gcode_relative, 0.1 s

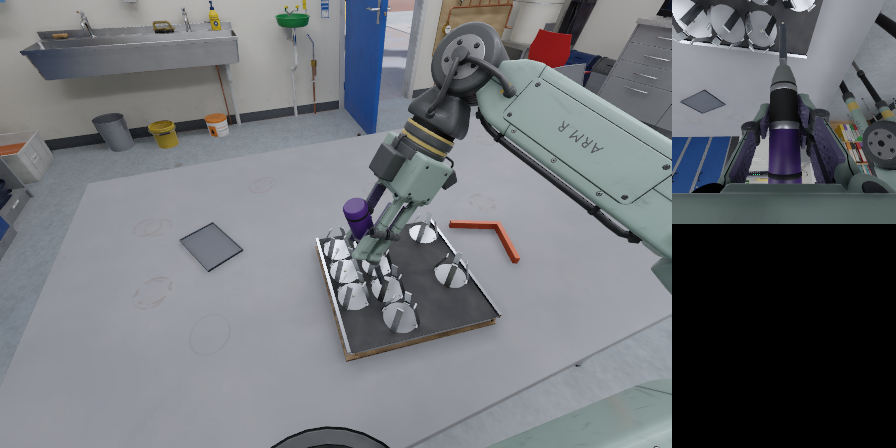R 542 -58 239, -18 44 -88, -95 -32 2, 32. Base. Camera 239 -4 544, 74 -3 -67, -4 -100 0

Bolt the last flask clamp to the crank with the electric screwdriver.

G91 G1 X-0.5 Y-11.2 Z1.8 A2.4 B0.4 C-2.9 S20.1
